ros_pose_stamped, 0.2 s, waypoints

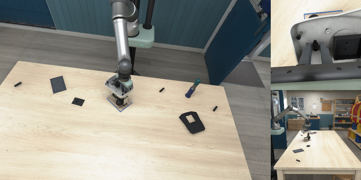R 633 18 946, -1 0 -100, -65 -76 0, 20. Base. Camera 1217 61 1788, -57 3 -82, -7 99 9
pose: {position: {x: 0.6326, y: 0.0182, z: 0.9460}, orientation: {x: -0.937, y: 0.349, z: 0.004, w: 0.000}}
gripper: {position: 0.0197}
base: {forward: 0.0000, left: 0.0000, turn_left: 0.000}

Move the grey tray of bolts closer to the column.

pose: {position: {x: 0.6326, y: 0.0182, z: 0.9470}, orientation: {x: -0.937, y: 0.349, z: 0.004, w: 0.000}}
